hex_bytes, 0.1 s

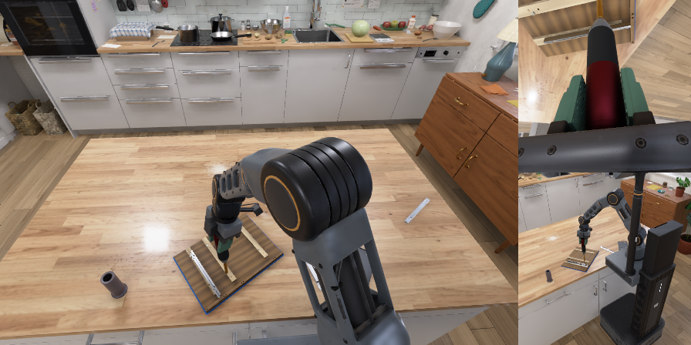R -109 619 386, -20 97 -16, 62 0 -79, 35. Base. Camera 829, 0 68 73, 100 0 0

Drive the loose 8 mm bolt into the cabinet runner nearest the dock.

800800800800800800FFF800800800
